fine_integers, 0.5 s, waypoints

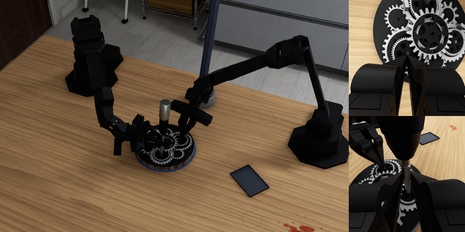R 342 -7 86, -38 75 -54, 89 46 3, 11. L 241 24 43, 37 -16 -92, -4 -99 16, 0. Camera 1323 502 1231, -66 -31 -68, -41 91 -1
34231,-731,8635,-11354,-19026,-6541,1082,24060,2387,4312,29237,-216,5602,0

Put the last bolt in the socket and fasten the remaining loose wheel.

34443,-988,8696,-6635,-20694,-3911,49,24048,2399,4330,29237,-208,5593,7
